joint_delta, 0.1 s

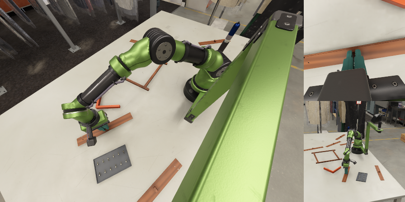R joints -53 58 13 60 -33 74 69, 282 486 21, -1 -1 -100, -41 -91 1, 7. Camera 19 448 528, 28 -38 -88, -80 -59 0

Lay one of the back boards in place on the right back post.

R504476498505499522490493
